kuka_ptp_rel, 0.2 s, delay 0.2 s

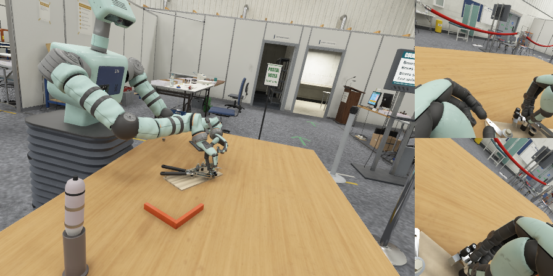R joints 67 21 -56 75 51 -113 131, 619 -77 45, 11 -2 -99, 81 -57 10, 2, tips 13 32 104, 20 46 105, 6 49 105. L joints 46 13 -5 66 92 -70 27, 615 40 73, -22 -84 -50, -97 25 0, 4, tips 14 -27 91, 15 -52 92, 5 -36 62. Torso joints 206. Base. Camera 739 -945 449, -16 94 -30, 97 21 14

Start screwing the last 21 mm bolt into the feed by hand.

R: PTP_REL {A1 -0.03, A2 0.01, A3 0.05, A4 0.04, A5 -0.02, A6 -0.03, A7 -0.01}
R: GRIP(10.2)
R: SET_thumb({thumb_x -0.1, thumb_y -1.2, thumb_z -0.1})
R: SET_index({index_x 0.0, index_y 0.9, index_z 0.0})
R: SET_middle({middle_x 0.0, middle_y 1.0, middle_z 0.0})
L: GRIP(4.5)
